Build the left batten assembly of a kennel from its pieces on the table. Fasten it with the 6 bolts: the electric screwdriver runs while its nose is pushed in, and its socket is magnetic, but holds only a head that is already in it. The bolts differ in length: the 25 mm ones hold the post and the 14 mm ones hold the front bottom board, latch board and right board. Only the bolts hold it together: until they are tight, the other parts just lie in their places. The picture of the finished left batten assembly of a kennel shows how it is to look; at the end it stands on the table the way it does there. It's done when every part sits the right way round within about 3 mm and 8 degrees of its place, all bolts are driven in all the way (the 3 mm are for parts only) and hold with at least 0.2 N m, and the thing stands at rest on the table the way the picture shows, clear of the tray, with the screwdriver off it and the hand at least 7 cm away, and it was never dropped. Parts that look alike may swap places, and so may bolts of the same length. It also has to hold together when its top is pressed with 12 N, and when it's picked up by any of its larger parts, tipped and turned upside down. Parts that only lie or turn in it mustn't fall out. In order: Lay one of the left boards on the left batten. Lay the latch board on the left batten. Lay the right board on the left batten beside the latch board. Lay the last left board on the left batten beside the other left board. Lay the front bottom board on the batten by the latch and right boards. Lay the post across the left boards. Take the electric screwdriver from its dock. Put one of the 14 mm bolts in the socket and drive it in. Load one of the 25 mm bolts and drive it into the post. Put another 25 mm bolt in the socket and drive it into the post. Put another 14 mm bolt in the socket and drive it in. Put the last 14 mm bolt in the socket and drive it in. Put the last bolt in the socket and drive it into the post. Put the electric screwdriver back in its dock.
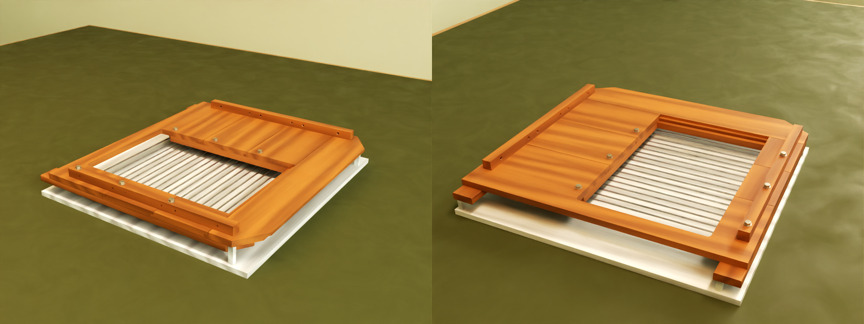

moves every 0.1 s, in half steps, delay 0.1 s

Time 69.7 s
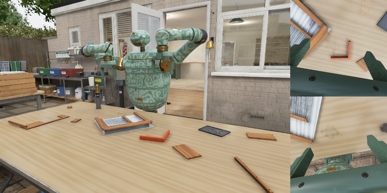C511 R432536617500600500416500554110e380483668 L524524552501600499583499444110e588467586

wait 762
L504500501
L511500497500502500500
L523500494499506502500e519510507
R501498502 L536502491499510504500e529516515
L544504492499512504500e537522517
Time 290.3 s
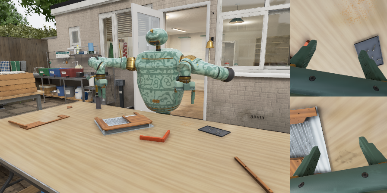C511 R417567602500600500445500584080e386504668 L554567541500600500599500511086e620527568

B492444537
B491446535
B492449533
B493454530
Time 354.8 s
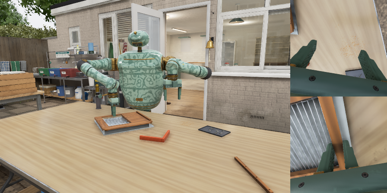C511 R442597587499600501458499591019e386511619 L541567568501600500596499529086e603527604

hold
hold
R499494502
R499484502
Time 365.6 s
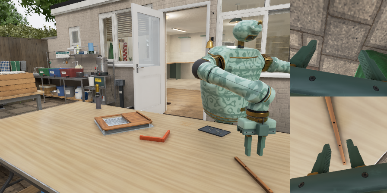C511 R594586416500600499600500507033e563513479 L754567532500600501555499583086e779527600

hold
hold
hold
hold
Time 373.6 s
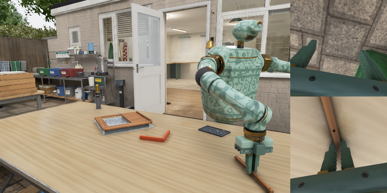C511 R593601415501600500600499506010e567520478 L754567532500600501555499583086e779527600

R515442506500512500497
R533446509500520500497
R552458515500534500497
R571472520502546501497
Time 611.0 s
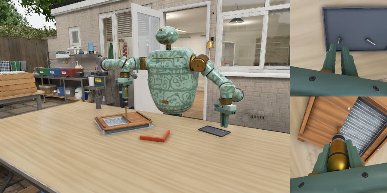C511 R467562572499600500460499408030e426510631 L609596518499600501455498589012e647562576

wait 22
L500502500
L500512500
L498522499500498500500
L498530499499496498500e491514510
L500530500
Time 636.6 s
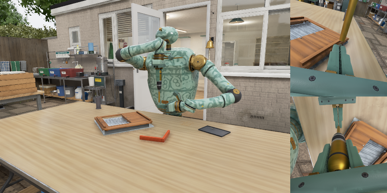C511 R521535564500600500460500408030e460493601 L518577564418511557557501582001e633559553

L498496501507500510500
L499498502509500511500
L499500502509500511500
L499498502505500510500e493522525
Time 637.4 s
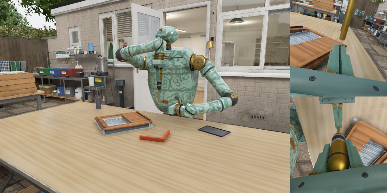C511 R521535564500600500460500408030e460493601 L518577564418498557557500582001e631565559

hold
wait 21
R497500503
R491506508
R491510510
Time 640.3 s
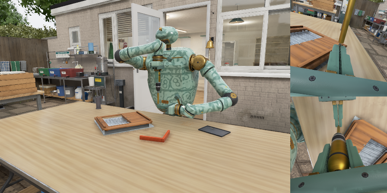C511 R519538565500600500460500408030e458495601 L518577564418499557557500582001e631565559

R501508502
R501510502
R502512501
R502510501
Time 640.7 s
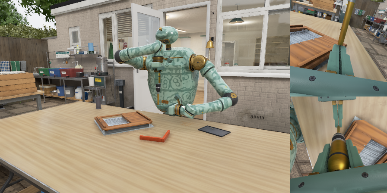C511 R520540565499600500460500408030e458496601 L518577564418499557557500582001e631565559

R502504501
R499498502
R499494502
R499496502
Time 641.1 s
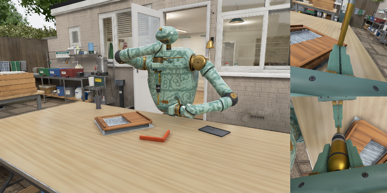C511 R520539565499600500460500408030e458496601 L518577564418499557557500582001e631565558

hold
hold
hold
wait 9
L499498502500500500517
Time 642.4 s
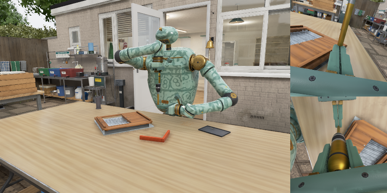C511 R519539565499600500460500408030e458496601 L518577564418499557557500582001e631565559

hold
hold
L502500501
R500492500
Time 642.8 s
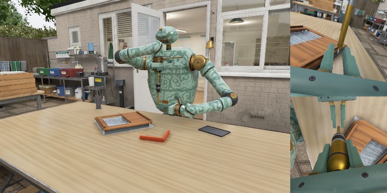C511 R519539565500600500460500408030e458496601 L518577565418499557557500582018e631565559

R501484502
R495478505
R483476508
R465480513
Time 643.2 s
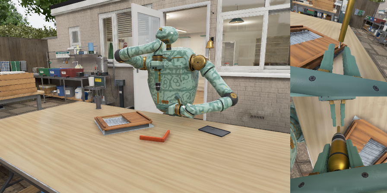C511 R518536565500600500460500408030e457494602 L518577564418499557557500582018e631565559

R446488522e454504529
R425500529
R409512536
R401520540
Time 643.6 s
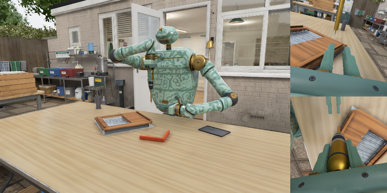C511 R503536571500600499460499408030e444496611 L518577564418499557557500582018e631565559

R403524541
R404524539
R401524540
R401524542
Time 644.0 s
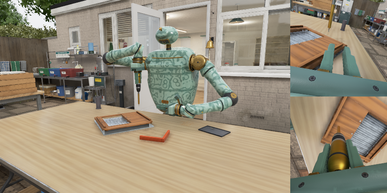C511 R482541578500600499460499408030e429499627 L518577564418499557557500582018e631565559

R401524540500502500500
R412528537
R427534529
R450538521
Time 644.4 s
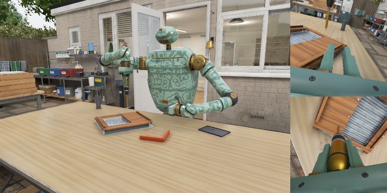C511 R464548586500600499459499409030e421503644 L518577565418499557557500582018e631565559

R471538513
R486532504
R496524501
R500514500
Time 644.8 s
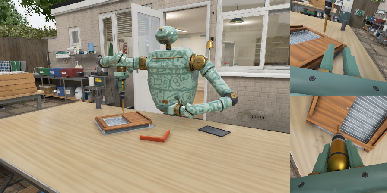C511 R460555587500600499459499409030e419507647 L518577565418499557557500582018e631565559

hold
hold
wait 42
R500500500
R500504500
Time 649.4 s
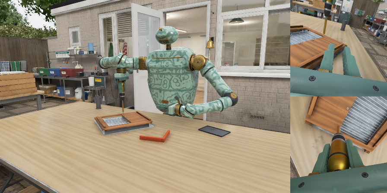C511 R460556587500600499459499409030e419508647 L518577565418499557557500582018e631565559

R500504500
R501504502
R501502502
R502502501
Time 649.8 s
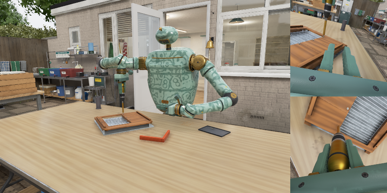C511 R460558587500600500459499409030e419508647 L518577565418499557557500582018e631565559

R500502500
R500504500
R499504502
R501504502
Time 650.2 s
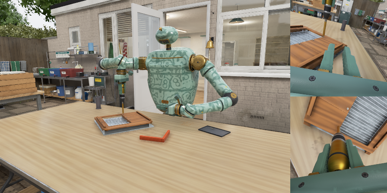C511 R460559587500600499459499409030e419509647 L518577565418499557557500582018e631565559

R501502502
R502502501
R502502501
R502502501
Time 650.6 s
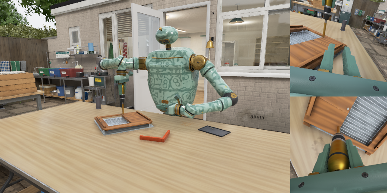C511 R460560587500600500459499409030e419510647 L518577565418499557557500582018e631565559

hold
R500498500
hold
hold
hold
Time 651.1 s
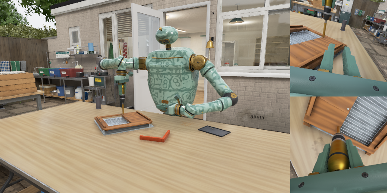C511 R460560587500600500459500409030e419510647 L518577565418499557557500582018e631565559

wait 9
R499504502
R499512502
R499516502
hold
hold
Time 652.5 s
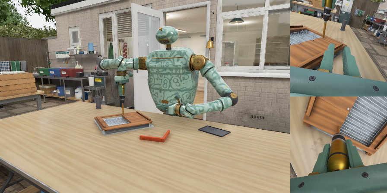C511 R460561587500600499459499409030e419510647 L518577565418499557557500582018e631565559

hold
hold
hold
hold
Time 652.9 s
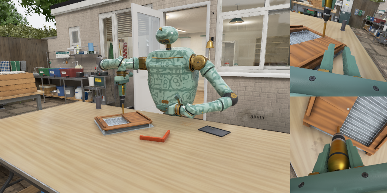C511 R460561587500600499459499409030e419510647 L518577565418499557557500582018e631565559

R500510500
hold
R500508500
hold
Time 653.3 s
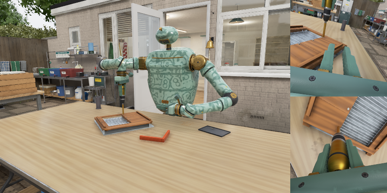C511 R460561587500600499459499409030e419510647 L518577565418499557557500582018e631565559

hold
hold
hold
hold
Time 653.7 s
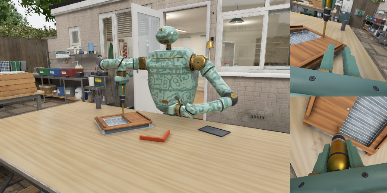C511 R460561587500600500459499409030e419511647 L518577565418499557557500582018e631565559

hold
R499508502
hold
hold
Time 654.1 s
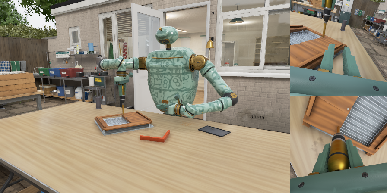C511 R460561587500600499459499409030e419511647 L518577565418499557557500582018e631565559

hold
hold
hold
R500508500
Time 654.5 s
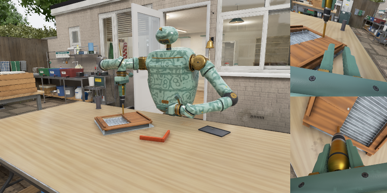C511 R460561587500600499459499409030e419511647 L518577565418499557557500582018e631565559

hold
hold
hold
R499508502
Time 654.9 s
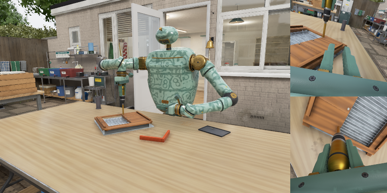C511 R460562587500600500459499409030e419511647 L518577565418499557557500582018e631565559

hold
hold
hold
hold
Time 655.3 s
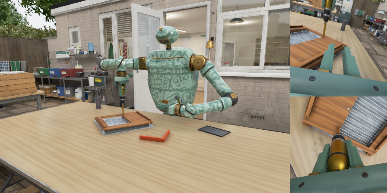C511 R460562587500600499459499409030e419511647 L518577565418499557557500582018e631565559

R500508500
hold
hold
hold
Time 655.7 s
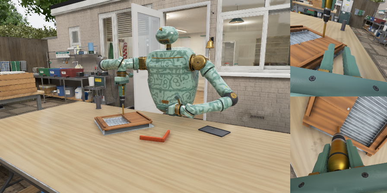C511 R460562587500600499459499409030e419511647 L518577565418499557557500582018e631565559

R499508502
hold
hold
R500508500
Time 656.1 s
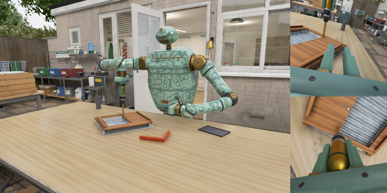C511 R460562587500600499459499409030e419511647 L518577565418499557557500582018e631565559

hold
hold
hold
hold
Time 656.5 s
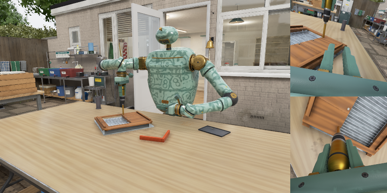C511 R460562587500600500459499409030e419511647 L518577565418499557557500582018e631565559

R499508502
hold
hold
R500508500
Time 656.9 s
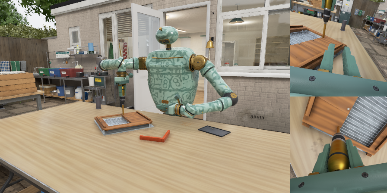C511 R460562587500600499459499409030e419511647 L518577565418499557557500582018e631565559

hold
hold
R499508502
hold
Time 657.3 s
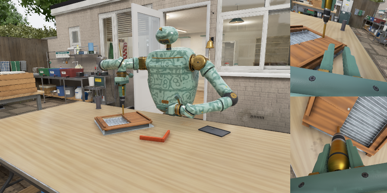C511 R460562587500600500459499409030e419511647 L518577565418499557557500582018e631565559

hold
hold
hold
hold
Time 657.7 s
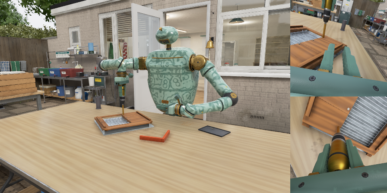C511 R460562587500600499459499409030e419511647 L518577565418499557557500582018e631565559

hold
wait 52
L500500500498500499500
L504500499491500502500
L511502497482500503500
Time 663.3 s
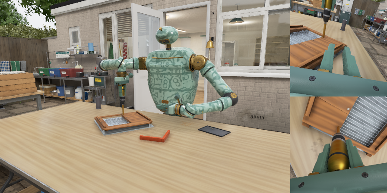C511 R460562587500600499459499409030e419511647 L518577565418500557557503582018e631565558

L519502493471502508500
L524504490459504511500
L530506488449506512500
L537508486440508514500
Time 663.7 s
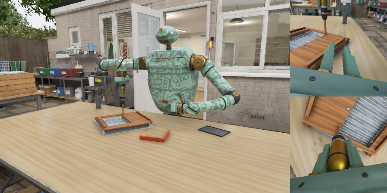C511 R460562587500600499459499409030e419511647 L523577562419511558558529576018e635561558

L540508484437510515500
L538508484438512513503
L538508484438514513500
L538508484438518513496
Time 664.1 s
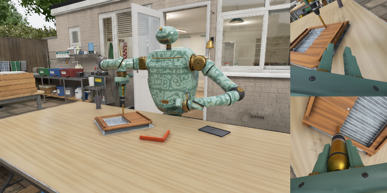C511 R460562587500600499459499409030e419511647 L532579559422529555558565549021e642555558

L538508484440522514500
R500510500 L538508484442524513500
L538508484443526511500
R499508502 L538508482443528511500
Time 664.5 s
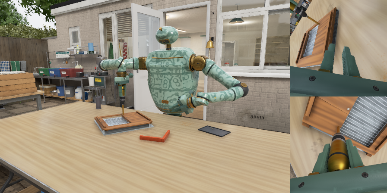C511 R460562587500600500459499409030e419511647 L540580556427545551556583506017e646550557

L540508482443530511500e520478504
L540506482445532509503
L540506482446534507500
L540506482448536508495
